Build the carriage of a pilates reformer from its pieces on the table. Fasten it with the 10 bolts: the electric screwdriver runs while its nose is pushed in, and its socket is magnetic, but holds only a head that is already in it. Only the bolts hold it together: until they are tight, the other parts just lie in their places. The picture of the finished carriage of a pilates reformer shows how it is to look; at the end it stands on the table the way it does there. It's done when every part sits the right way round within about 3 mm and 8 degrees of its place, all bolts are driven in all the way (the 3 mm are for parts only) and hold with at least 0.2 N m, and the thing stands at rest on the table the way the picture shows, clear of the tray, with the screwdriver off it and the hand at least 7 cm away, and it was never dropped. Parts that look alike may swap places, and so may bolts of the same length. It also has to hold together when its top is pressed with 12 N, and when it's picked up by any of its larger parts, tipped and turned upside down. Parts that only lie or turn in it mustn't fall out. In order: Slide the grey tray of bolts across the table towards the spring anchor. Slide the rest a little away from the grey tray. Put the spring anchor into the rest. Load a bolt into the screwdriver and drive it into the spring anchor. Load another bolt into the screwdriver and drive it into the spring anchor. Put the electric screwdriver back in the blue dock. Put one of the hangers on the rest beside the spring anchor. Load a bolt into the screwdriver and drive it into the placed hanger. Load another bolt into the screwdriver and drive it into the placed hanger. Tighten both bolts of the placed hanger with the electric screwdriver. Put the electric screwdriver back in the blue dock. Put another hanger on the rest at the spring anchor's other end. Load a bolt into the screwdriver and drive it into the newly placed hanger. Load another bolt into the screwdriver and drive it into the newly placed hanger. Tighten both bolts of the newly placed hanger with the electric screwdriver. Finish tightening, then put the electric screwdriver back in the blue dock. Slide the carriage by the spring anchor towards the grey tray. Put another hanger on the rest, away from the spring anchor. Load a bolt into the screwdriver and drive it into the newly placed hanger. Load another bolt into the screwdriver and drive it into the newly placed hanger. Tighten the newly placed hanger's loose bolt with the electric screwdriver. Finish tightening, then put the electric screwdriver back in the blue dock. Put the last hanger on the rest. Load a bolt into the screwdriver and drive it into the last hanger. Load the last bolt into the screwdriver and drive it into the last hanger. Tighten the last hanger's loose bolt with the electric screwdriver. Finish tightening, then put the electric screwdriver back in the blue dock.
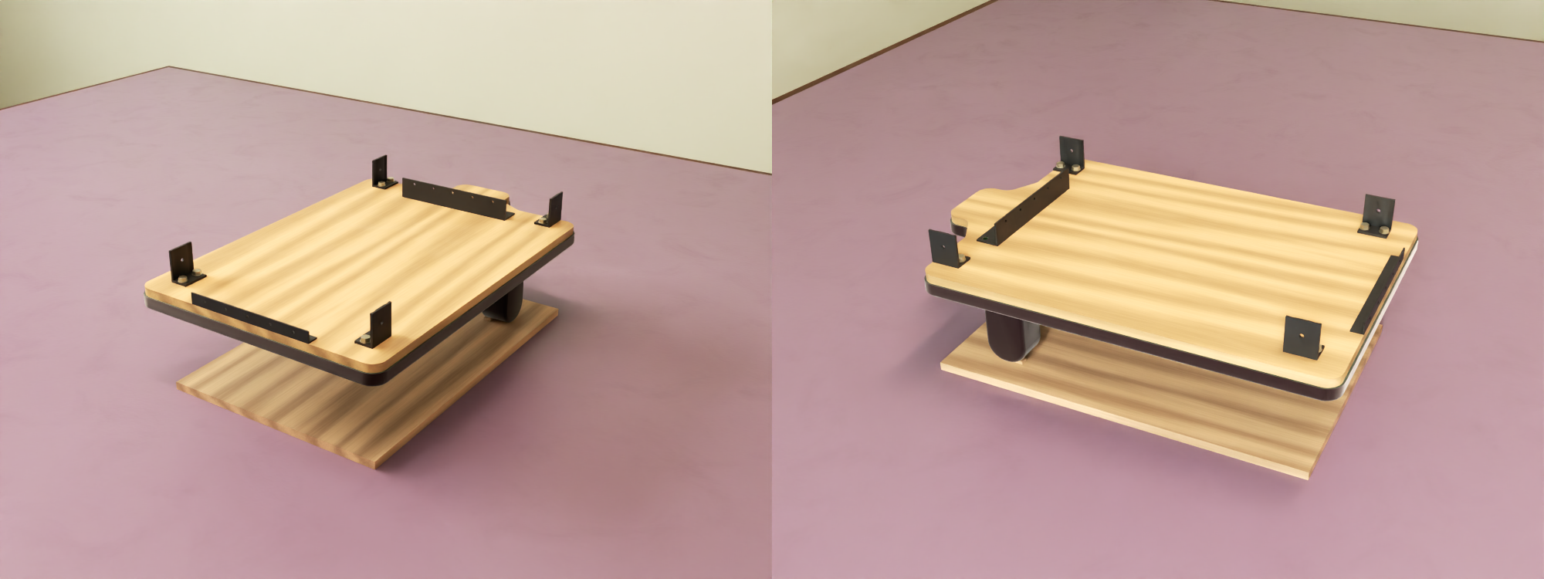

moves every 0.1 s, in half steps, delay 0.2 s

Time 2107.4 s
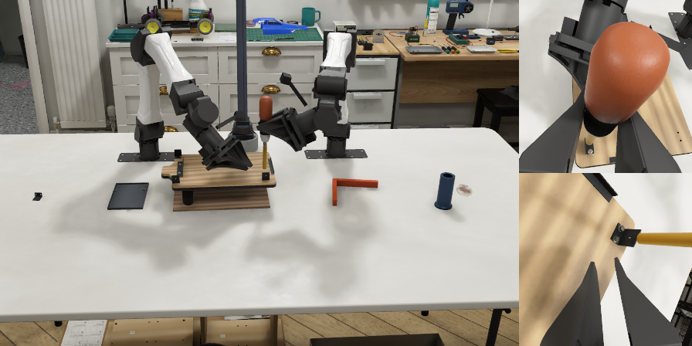C526 R490675626569567474556427461017 L496643625409541508511506599029

hold
L491464501
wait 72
R499482498501498495500 L494468501
R500496496514502496500 L496474500
R499500491531506493500 L497474499502502515500
R497498490549508492500
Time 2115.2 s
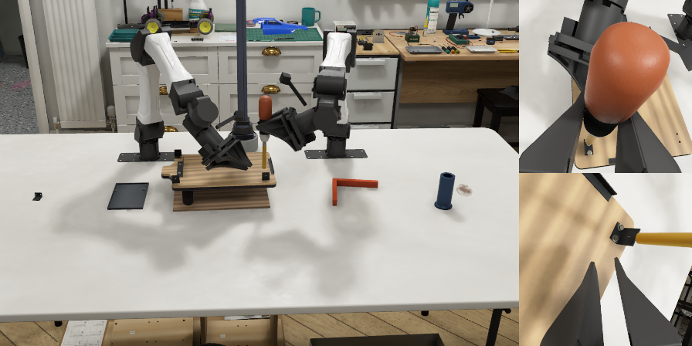C526 R490674626570567474556427461017 L496643625409541508511505599029

R494496485567512488500 L496472500503502517500
R489492490582516486500 L494470501
R484486493593518484500 L495476499506502518500
R483478494601520482500 L494486494509502515500
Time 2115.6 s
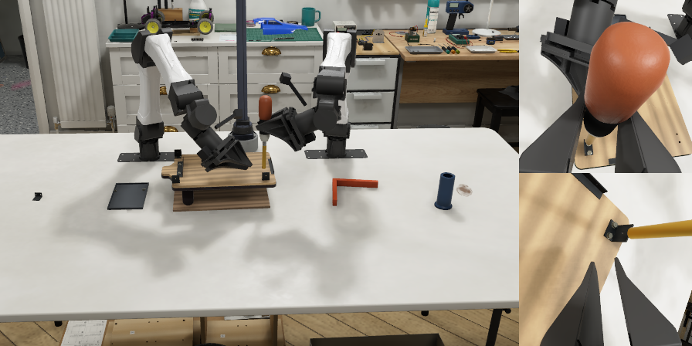C526 R489674623571568481553431451017 L496643624409540508511505599029

R482470492604522480500 L492498491511502514500
R479464489606524479500 L492508486513502513500
R478460487602524479500 L491512485514502512500
R479458484597524480500 L492510486513502513500
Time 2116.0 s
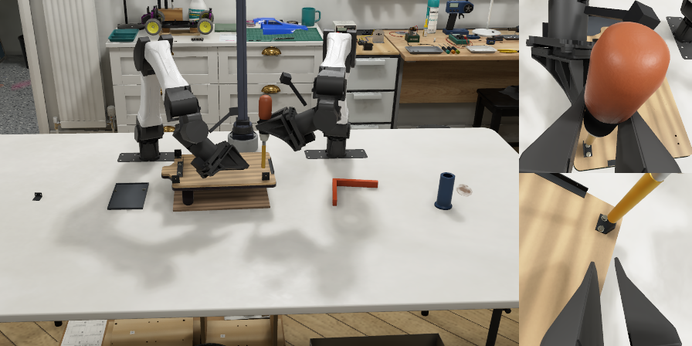C526 R487671619575566501542454422017 L496643624409539509511503599029

R482462485584522481500 L493502488510502513500
R484468489570518484500 L494494490508502514500
R489476493553514487500 L493488492
R494484494
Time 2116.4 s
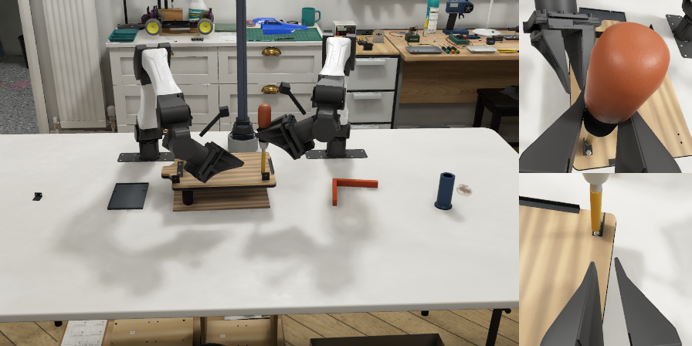C526 R483666615581556516530483406017 L496648623409540511511498599029

hold
hold
hold
hold
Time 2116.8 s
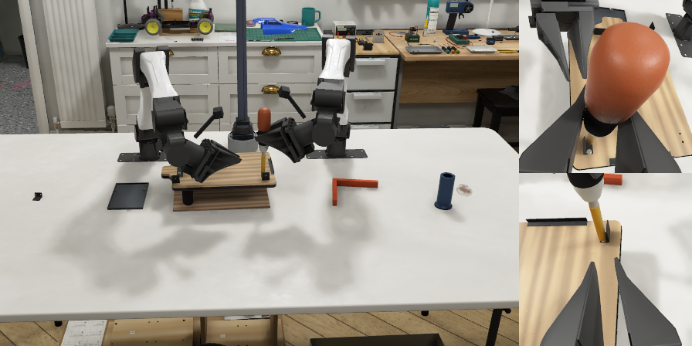C526 R482664616583551521527495404017 L496649622409540511511497599029

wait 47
R502500496502500499500 L496470498498502513500
R507498512485494502500 L498460504490502511500
R512500523468488505500 L500452507487502510500
R516510535452484510500 L500450507485502509500
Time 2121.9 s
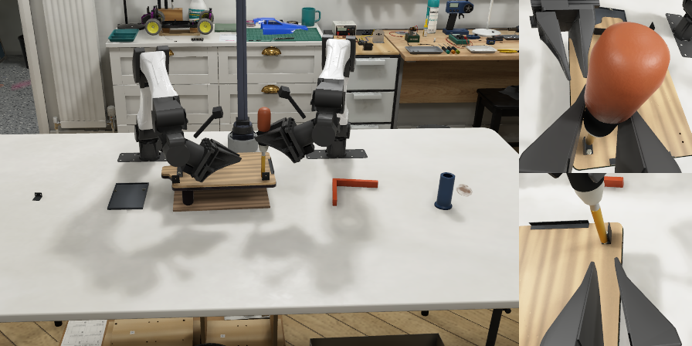C526 R482664616584550521527497404017 L496649622409540511511497599029

R517520541434480514500 L499450510
R522520541419476516500 L499448510
R521522532405474517500
R519524521398474516500 L500450512483502510500
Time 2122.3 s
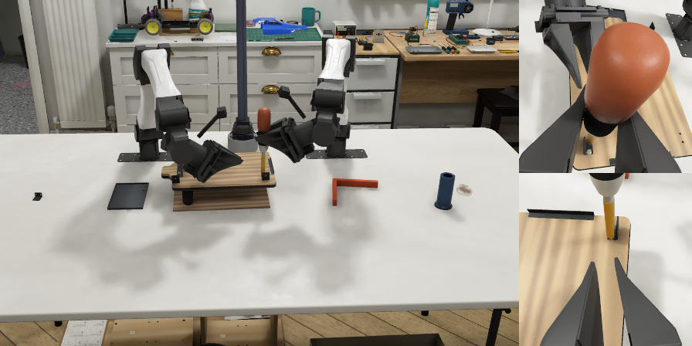C526 R485667622580557519534482408017 L496649622409540511511497599029

R515528514396476517500 L500450512482504508500
R515524505394478517500 L500452512480504510500
R512518497395480516500
R510510489399482514500
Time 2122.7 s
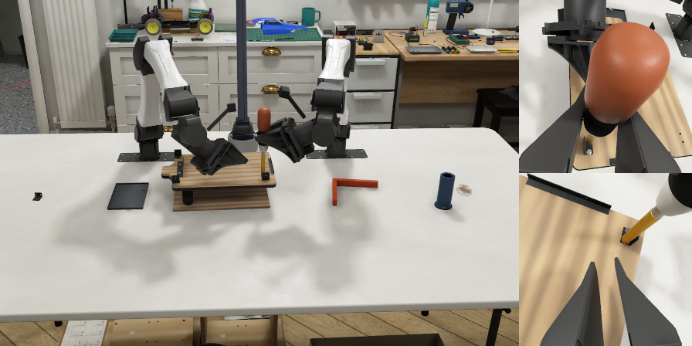C526 R487671627575566506546456423017 L496649622409540511511498599029

R509502483409486512500
R507494480423490508500
R504490479441494507500
R502488480458498504500
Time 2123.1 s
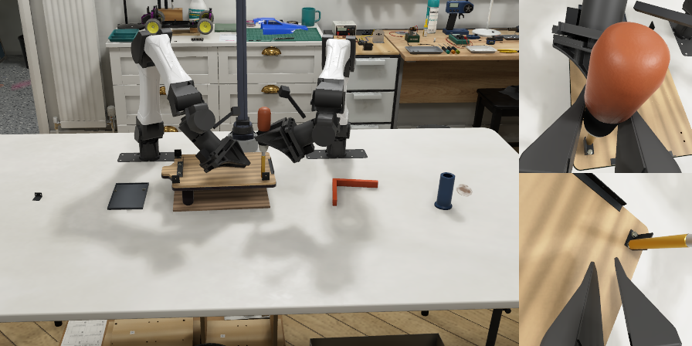C526 R489675629571569485555433451017 L496649622409540511512499599029

hold
hold
hold
R500488500
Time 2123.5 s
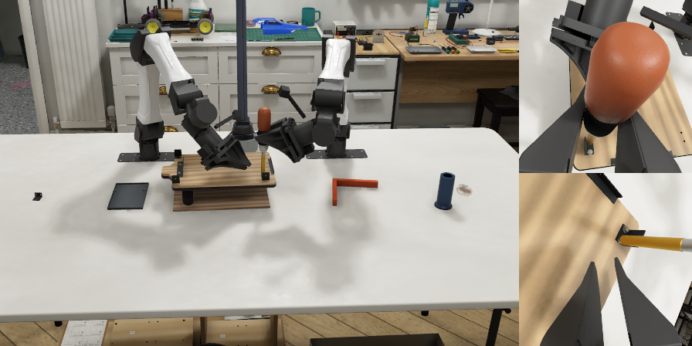C526 R489675627570568476557428460017 L496649622409540511512499599029

hold
R499488503488498500500
hold
hold
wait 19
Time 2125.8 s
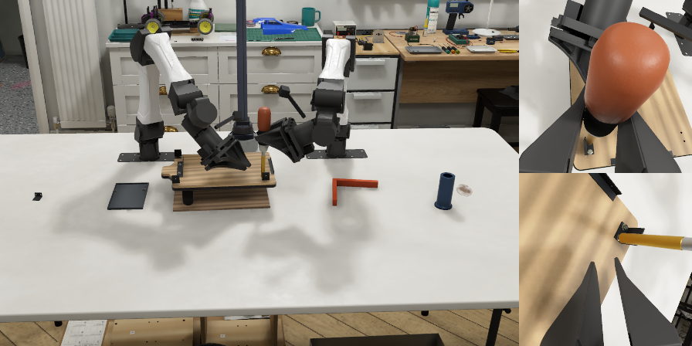C526 R489675627570568476557427461017 L496649622409540511512499599029

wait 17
L499456510486502508500
L498472504493502509500
L496486498499502510500
L497490495502502511500
L496490493
L496496493502502508500
L496502493503500505500
L498508492504500502500
L499520491503500498500
L501540490507500491500
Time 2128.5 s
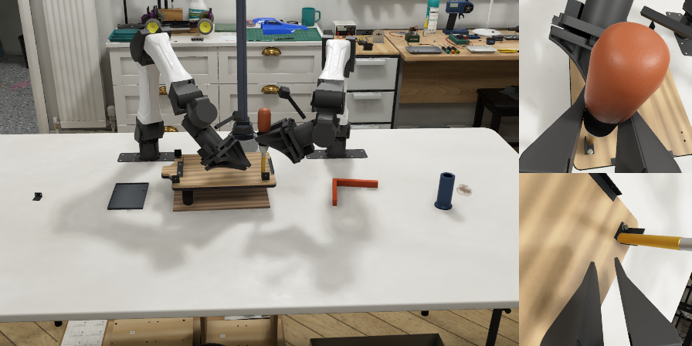C526 R489675627570568476557427461017 L496650622409540511511498599029

L504562491510498485500
L506582490512498477500
L507588491512498474500
L506558494508500482500
L503520498502500492500
L501484502497502502500
L499460505492502510500
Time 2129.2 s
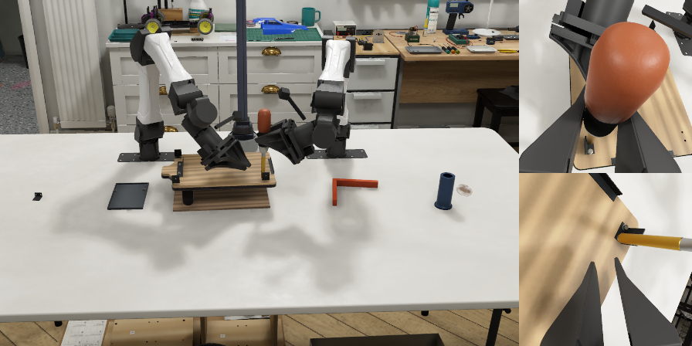C526 R489675627570568476557427461017 L496651622409541511511497599029

L498452508490502511500
L498448508489502513500
hold
hold
hold
L498450508488502512500
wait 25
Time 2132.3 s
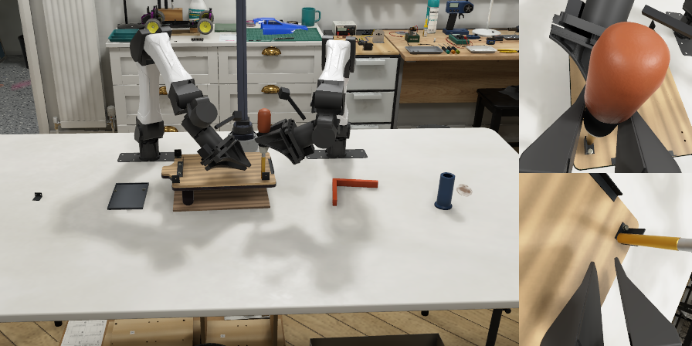C526 R489675627570568476557427461017 L496650622409540511512498599029

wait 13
L500462504492502510500
L502508496501500497500
L504554491509498488500
L506576490514498480500
L506590490516498476500
L507590491
L506568494512500481500
L504504502501502497500
L503450510490502511500
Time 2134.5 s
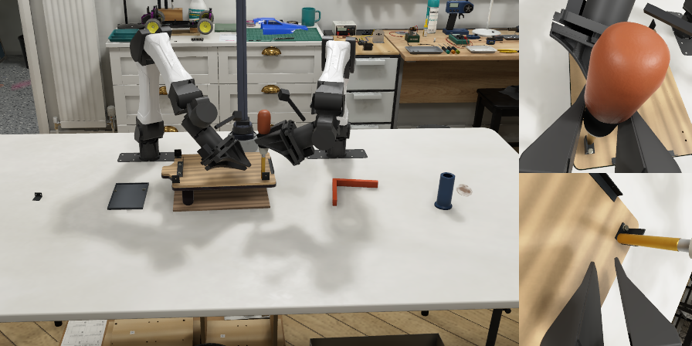C526 R489675627570568476557427461017 L496652621409541511511496599029

L502438511487502513500
L500440512487502513500
L500442512
hold
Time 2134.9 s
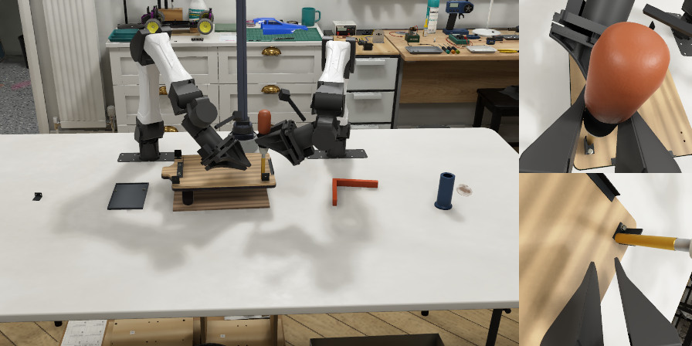C526 R489675627570568476557427461017 L496651622409540512511497599029

hold
hold
hold
hold
hold
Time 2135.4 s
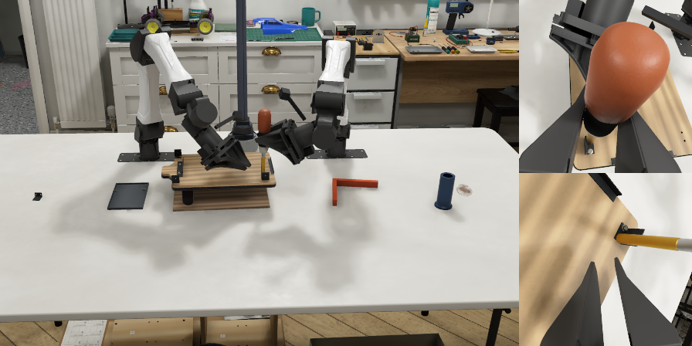C526 R489675627570568476557427461017 L496650622409539512511497599029

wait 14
R495490503491500501496 L500452507
R485494506496500500500 L500458504492502514500
R477508509502500503497 L500460504495502515500
R474532511507500508500 L500460504
R478544513512500509497
